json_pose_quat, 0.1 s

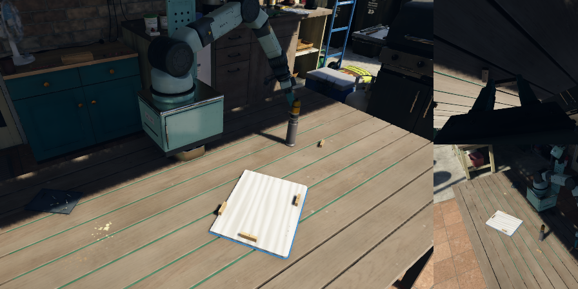R 1 609 50, 27 31 -91, -73 68 1, 46. Camera 930 -479 697, -69 47 -55, 56 83 1
{"arm": {"position": [0.001, 0.609, 0.050], "rotation": [0.189, -0.391, 0.896, 0.091], "gripper": 0.046}}

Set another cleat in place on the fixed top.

{"arm": {"position": [0.048, 0.605, 0.062], "rotation": [0.153, -0.388, 0.905, 0.083], "gripper": 0.036}}
